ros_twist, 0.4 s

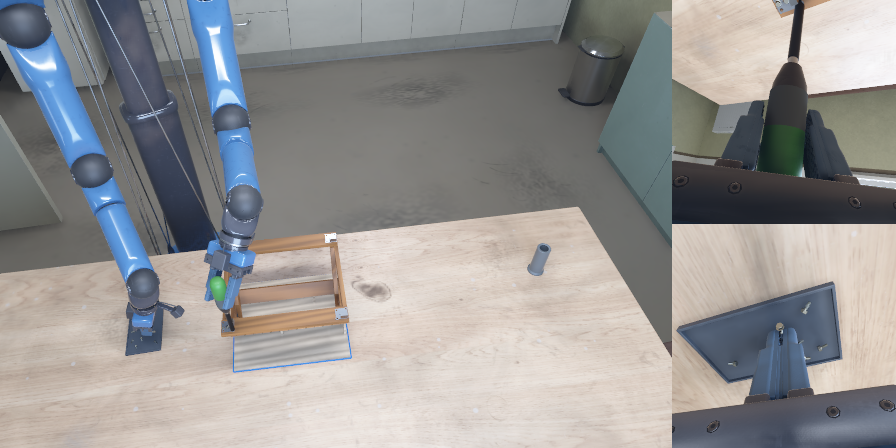R 499 -240 791, -11 -21 -97, 91 -42 -1, 2. L 723 -44 1098, 38 -53 -76, 82 58 0, 38. Base. Camera 1428 -93 2051, -60 29 -74, 46 89 -3

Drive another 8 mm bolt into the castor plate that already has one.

right_twist: {linear: {x: 0.049, y: 0.101, z: 0.101}, angular: {x: 0.94, y: -0.09, z: 0.25}}
right_gripper: {position: 0.000}
left_twist: {linear: {x: 0.000, y: 0.000, z: 0.000}, angular: {x: 0.00, y: 0.00, z: 0.00}}
left_gripper: {position: 0.029}
cmd_vel: {linear: {x: 0.000, y: 0.000}, angular: {z: 0.000}}
